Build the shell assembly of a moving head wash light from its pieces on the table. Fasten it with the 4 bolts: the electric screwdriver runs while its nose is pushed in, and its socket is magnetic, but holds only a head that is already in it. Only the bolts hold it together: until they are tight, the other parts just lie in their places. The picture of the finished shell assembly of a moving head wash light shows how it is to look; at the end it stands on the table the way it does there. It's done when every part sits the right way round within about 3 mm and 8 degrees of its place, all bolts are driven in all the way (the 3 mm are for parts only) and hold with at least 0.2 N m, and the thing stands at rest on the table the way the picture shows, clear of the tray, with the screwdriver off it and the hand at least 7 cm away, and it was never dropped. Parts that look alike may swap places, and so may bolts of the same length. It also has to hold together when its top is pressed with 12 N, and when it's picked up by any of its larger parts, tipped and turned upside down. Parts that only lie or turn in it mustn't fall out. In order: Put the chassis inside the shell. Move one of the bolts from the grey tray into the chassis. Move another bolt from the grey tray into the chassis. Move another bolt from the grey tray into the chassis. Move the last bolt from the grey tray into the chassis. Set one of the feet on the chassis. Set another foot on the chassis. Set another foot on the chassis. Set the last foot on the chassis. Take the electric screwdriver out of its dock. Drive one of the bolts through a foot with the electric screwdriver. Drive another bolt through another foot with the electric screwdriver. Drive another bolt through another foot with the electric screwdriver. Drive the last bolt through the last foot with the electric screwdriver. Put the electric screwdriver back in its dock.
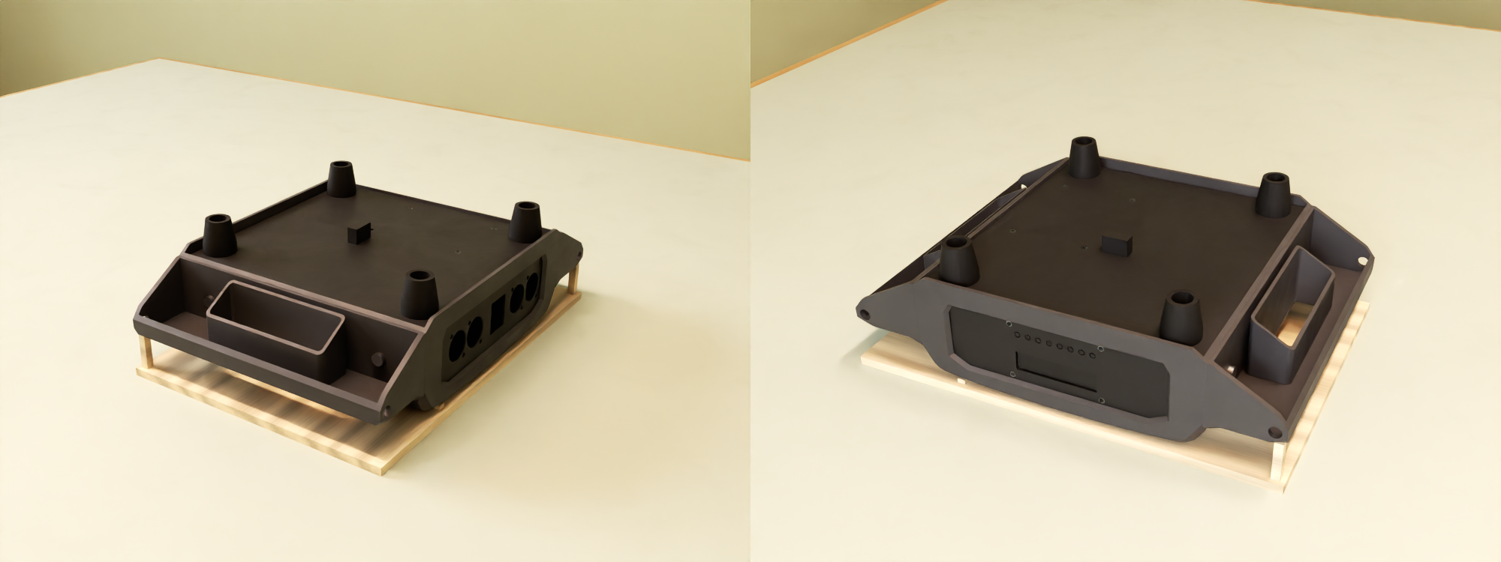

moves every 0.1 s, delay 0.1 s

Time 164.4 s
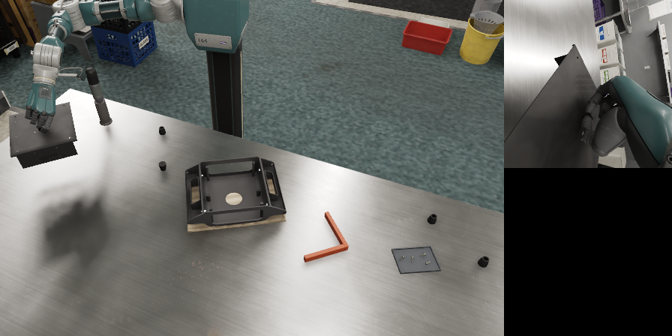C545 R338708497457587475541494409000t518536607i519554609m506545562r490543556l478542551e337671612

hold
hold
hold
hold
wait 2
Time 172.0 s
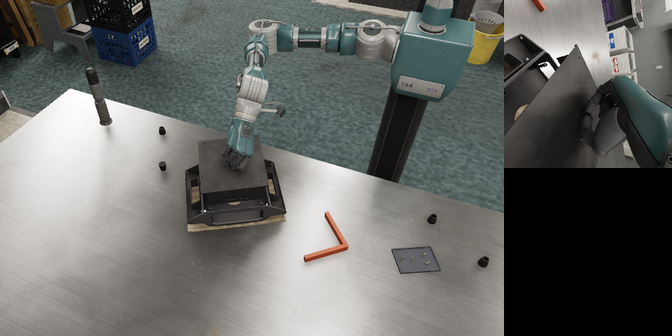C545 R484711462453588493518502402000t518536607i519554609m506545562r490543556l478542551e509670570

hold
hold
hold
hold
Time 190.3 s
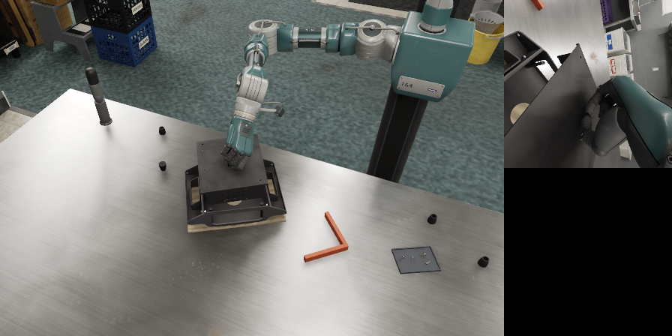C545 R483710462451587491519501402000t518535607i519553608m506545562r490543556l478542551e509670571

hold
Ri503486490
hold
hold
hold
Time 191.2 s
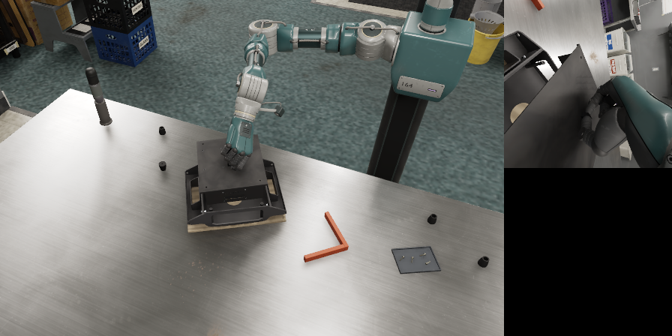C545 R483710462451587491519501402000t518535607i519553608m506545562r490543556l478542551e509670571

hold
hold
hold
hold
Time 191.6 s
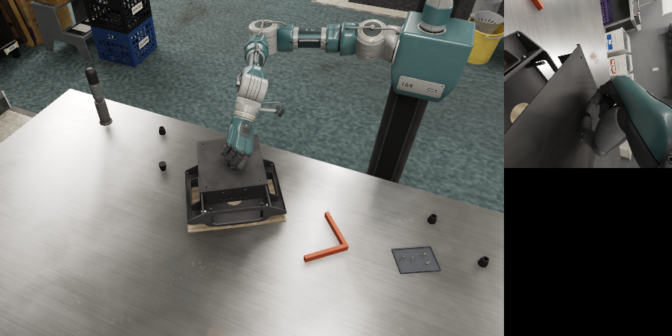C545 R483710462451587491519501402000t518535607i519553608m506545562r490543556l478542551e509670571

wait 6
R502498500
R503499500
R504502500501500502500
R505504500
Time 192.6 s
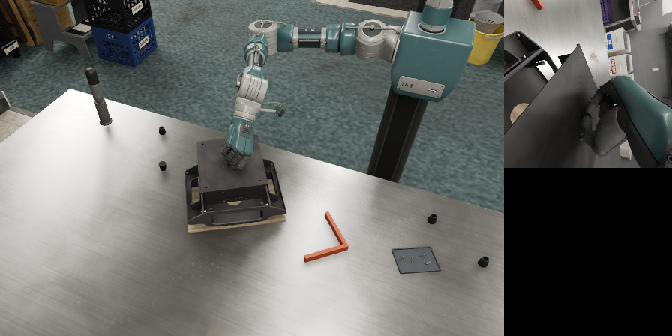C545 R483710462451587491519501402000t518535607i519553608m506545562r490543556l478542551e509670570

R505504500502499503500
R504503500
R504502500501500502500
R503501501
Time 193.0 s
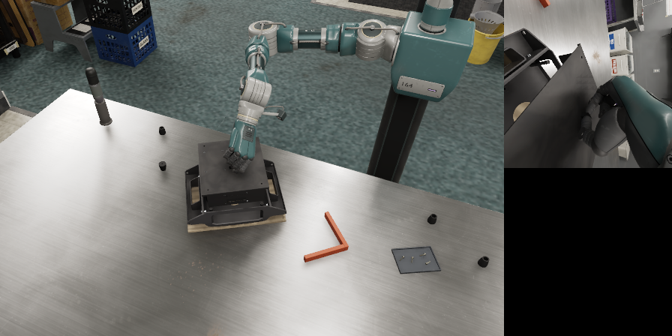C545 R484713461448585493520504402000t518535607i519553608m506545562r490543556l478542551e509671570

R502501501501500501500
R502503501
R502504500
R502504500
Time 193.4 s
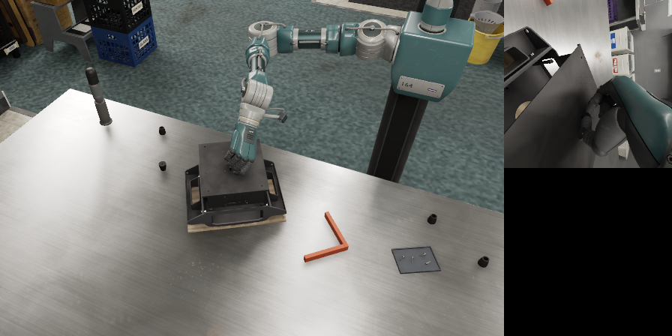C545 R485715462447585494520505402000t518535607i519553608m506545562r490543556l478542551e509671569

R502502500
R502500500
R502498499
R502498498499500500500
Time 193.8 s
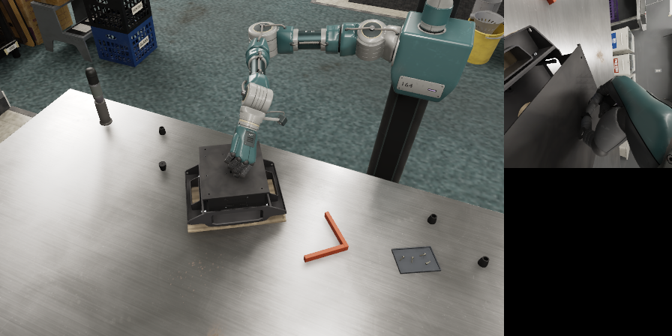C545 R485716461447585494520505402000t518535607i519553608m506545562r490543556l478542551e509672569

R502498497
R502498497499500500500
R502497497499500500500
R503497498499500500500
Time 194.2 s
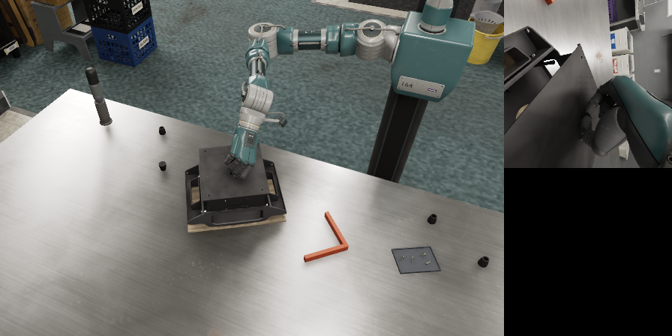C545 R485717460447585493520504402000t518535607i519553608m506545562r490543556l478542551e509672568

hold
hold
hold
hold
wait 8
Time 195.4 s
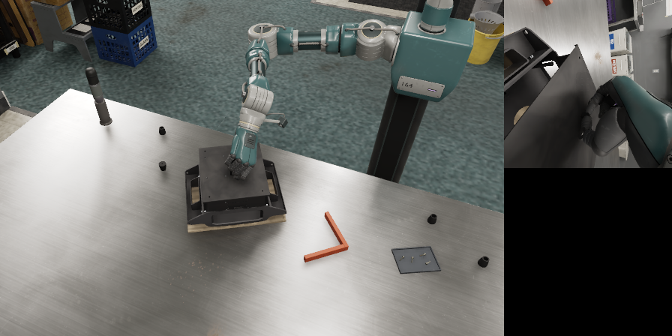C545 R485717459447585492520503402000t518535607i519554609m506545562r490543556l478542551e509672568

hold
hold
hold
Rt501517488
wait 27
R502499501497500500500
R502500503495500500500
R503501504494500500500
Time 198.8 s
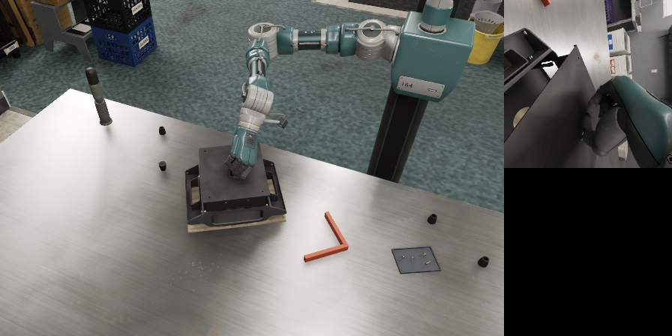C545 R485717459448585490520500402000t517535607i519554609m506545562r490543556l478542551e509672569

R502501503495500500500
R503502502
R502502502499499500500
R501502502499499500500
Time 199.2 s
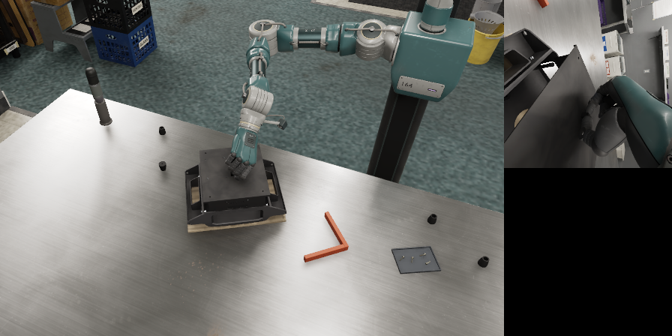C545 R485719460448584485520495402000t518535607i519554609m506545562r490543556l478542551e509672572

R500502502499500499500
R501503501
R502504500
R502504500499500500500
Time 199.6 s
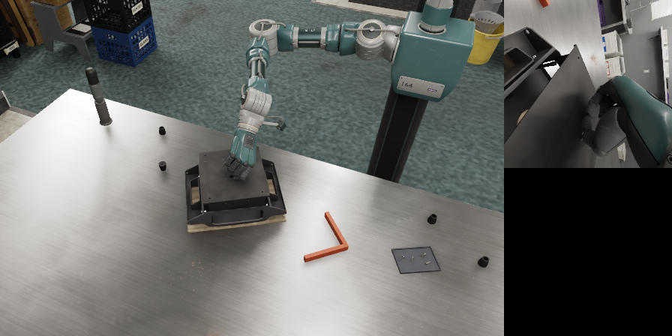C545 R485721460449584484520494402000t518535607i519554609m506545562r490543556l478542551e510672573

R502503501
R502503502
R502504501
R501504501
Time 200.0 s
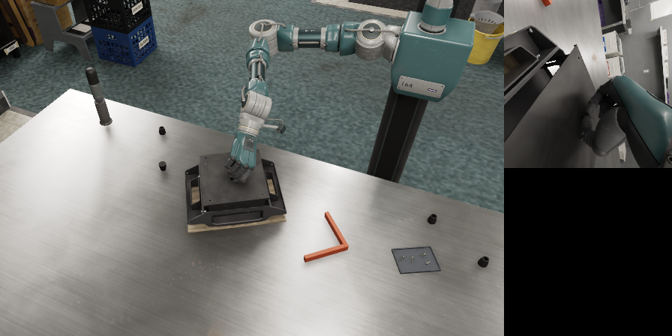C545 R485723461449584484520493402000t518535607i519554609m506545562r490543556l478542551e510672573

R502504501
R502503502499500500500
R503503502
R502503502
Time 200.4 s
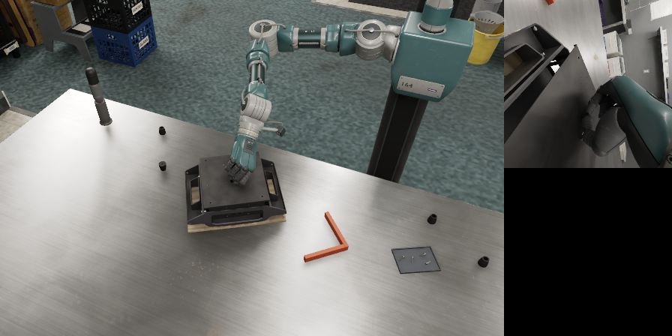C545 R485726461449584483520492402000t518535607i519554609m506545562r490543556l478542551e510672573

R502503501
R501504500
R502503500
R502503501499500500500
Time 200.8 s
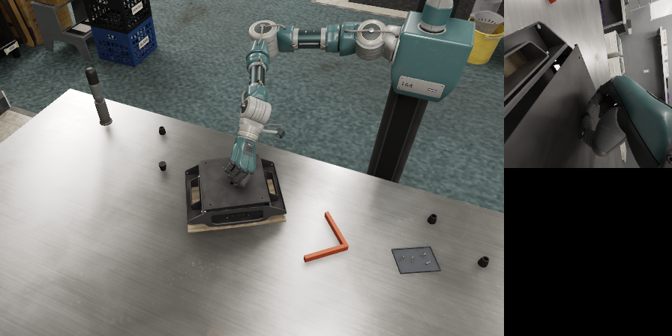C545 R485728461449584483520492402000t518535607i519554609m506545562r490543556l478542551e510673573

R502501501
R502499501
hold
hold
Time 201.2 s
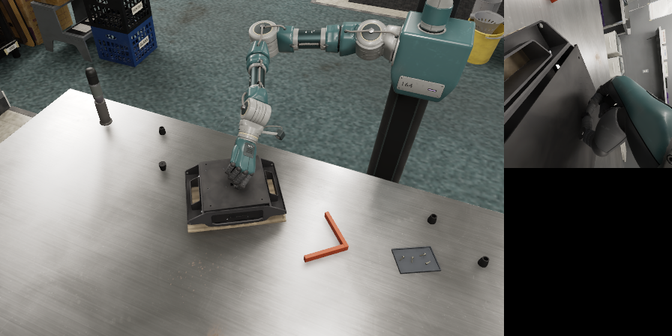C545 R485729461449584482520491402000t518535607i519554609m506545562r490543556l478542551e510673573

hold
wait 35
R503498500500500501500
R504499500499500503500
R504500501
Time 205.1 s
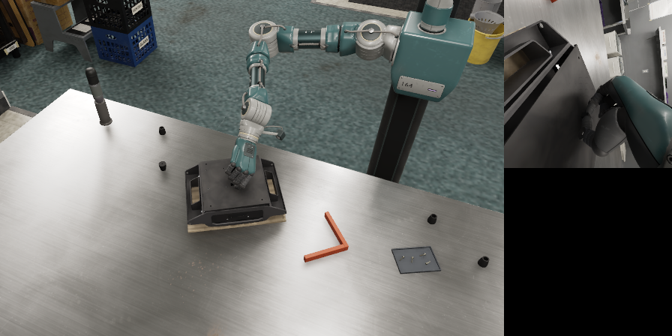C545 R485729461448584482520491402000t518535607i519554609m506545562r490543556l478542551e510673573

R503501502499500501500
R502501502
R502502501
R502502501
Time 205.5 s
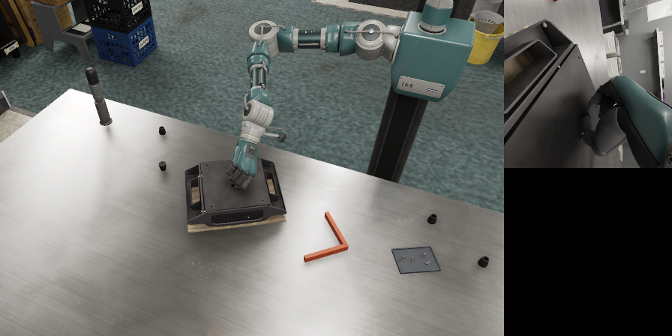C545 R485731461447583481520490402000t518536607i519554609m506545562r490543556l478542551e510673574

R504502501
hold
R505500501
hold
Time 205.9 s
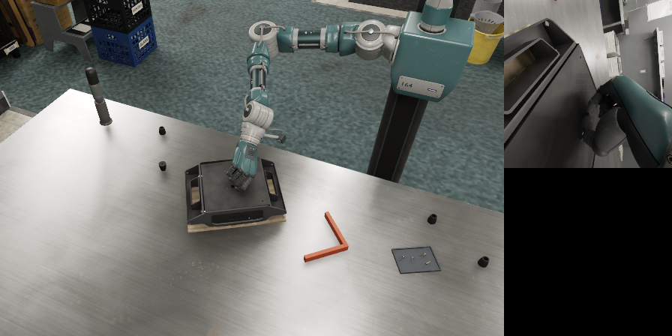C545 R485732461447583481520490402000t517536607i519554609m506545562r490543556l478542551e510674574

R504500500500500499500t501516489
R503501500
hold
R502501500
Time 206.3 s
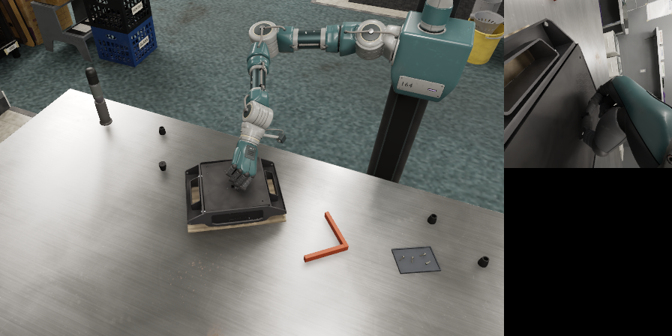C545 R485732461447583481519490402000t517535606i519554609m506545562r490543556l478542551e510674573

R501502500
R500502500
R500502500
hold
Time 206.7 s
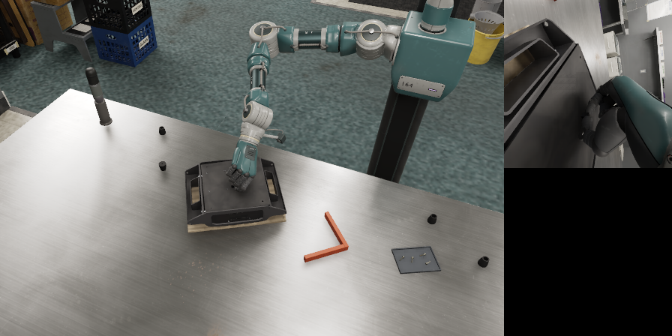C545 R485732461448583481519490402000t517535606i519554609m506545562r490543556l478542551e510674573

R500503500
hold
R502504501
hold
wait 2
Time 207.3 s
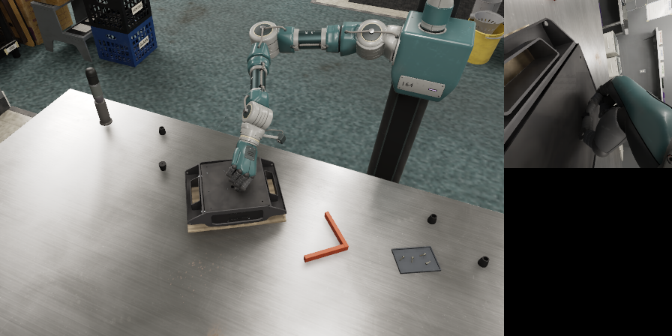C545 R485732461447583481519489402000t517535606i519554608m506545562r490543556l478542551e510674573

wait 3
R502505501t501513492i503488492
Rt500505497i501495497
Rt500499500i500501500
Rt500498500
Rt501497500i500502500
Rt501497500i500503500
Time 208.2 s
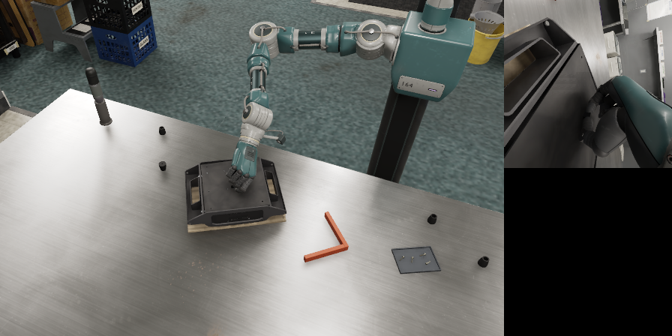C545 R485733461448583481519490402001t517534606i519554608m506545562r490543556l478542551e510674573

Rt501495502i499507501m500500501r500500501l500500501
Rt500490501i498514500m500499505r500500503l500499504
Rt500489502i498514500m500498507r500499504l500499503
Rt501490501i499506499m500498508r500498506l501498505
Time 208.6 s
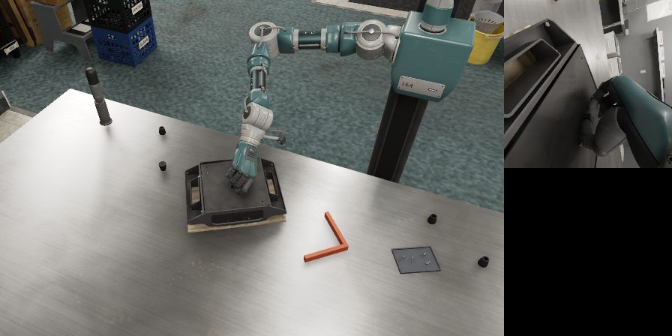C545 R486733461448583481520490403012t516528605i517565608m506544566r490542558l478541553e510674573

Rt502493502i500499500m500500506r500499504l500500503
Rt502495501m500501504r500501503l500500503
Rt502497500r500500502l500500502
Rt502498500m500500501r500500502
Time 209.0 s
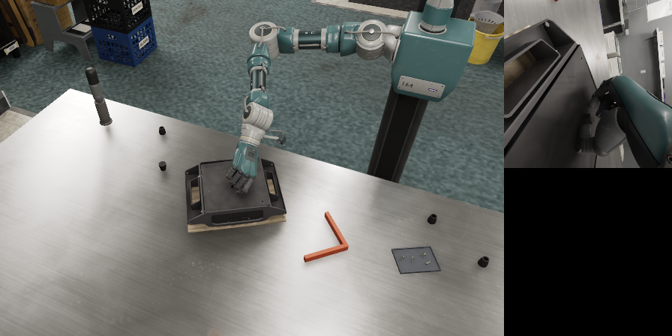C545 R486733461447583481520490402019t516522606i517567608m506544573r490542563l478540558e510674573

Rt502499501
Rt503499501r500499501l501500501
Rt503500501r500499501
Rt503500501
Rt503500501r500500501l500499501
Rt503500501
Rt503500502
R501503501t503500502
Rt503500502
hold
Rt503500501
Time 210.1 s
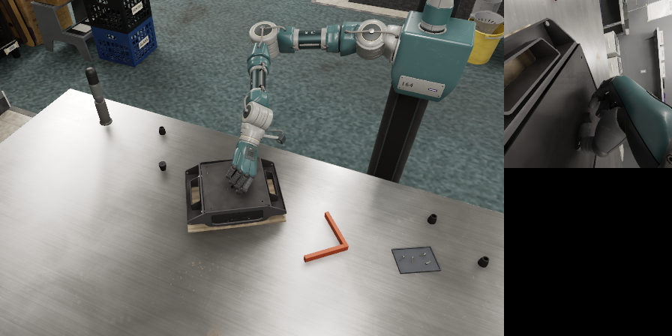C545 R485732461447583481520490402016t517524607i517567608m506544574r490540566l479539560e510674573

hold
hold
hold
Rt502500501
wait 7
Rt502499500
hold
hold
hold
hold
hold
hold
Rt502500501
hold
R501503501501500499500
R501503501501500498500
R500503501503501496500
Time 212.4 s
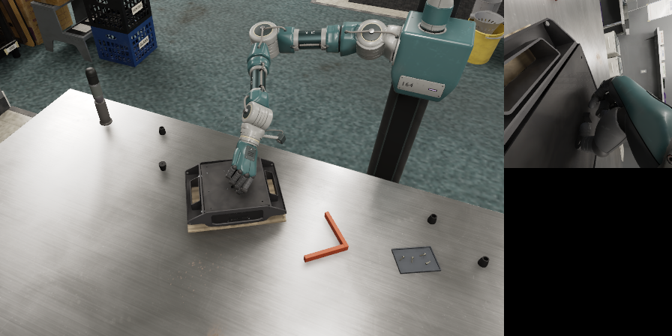C545 R485732461448583481520490402015t517525606i517567608m506544574r490540566l479539560e510674573

R499502501504501494500
R499502500503500494500t502499501
R500501500502500495500
hold
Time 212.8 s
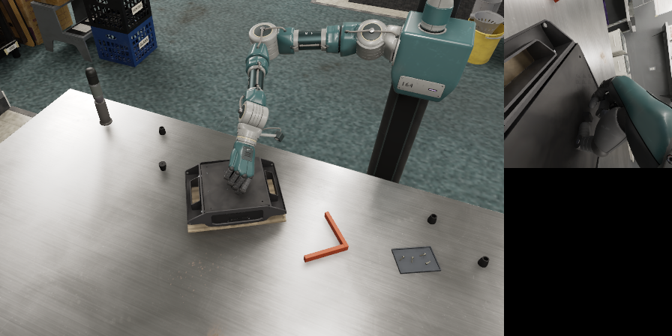C545 R485733461454587485519493402015t518525606i517567608m506544574r490540566l479539560e510674571

Rt500499501
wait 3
Rt500499500
Rt500505500i501495500
hold
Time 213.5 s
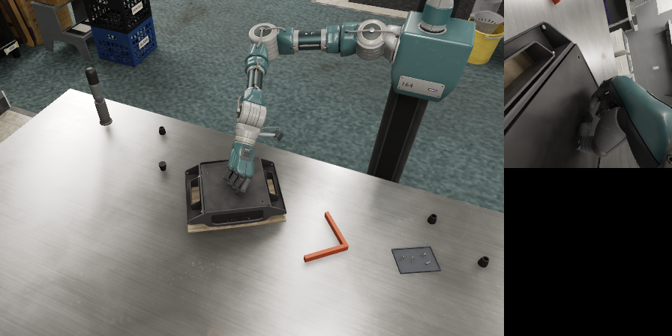C545 R485733461456589486518494402016t518524607i517567608m506544574r490540566l479539560e510674571

Rt500505500i501495500
Rt500503500i500495500
Rt500503500i500495500
Rt500503500i500495500
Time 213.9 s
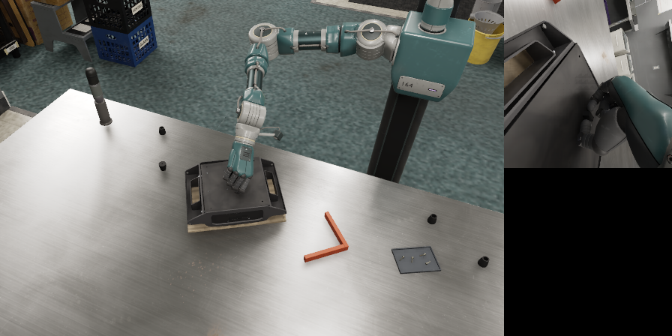C545 R485733461456589486518494402007t517530606i518560608m506544574r490540566l479539560e510674571

Rt501504500i501495500
Rt501504500i501495500
Rt500504500i500500499
Rt500500499i500498499
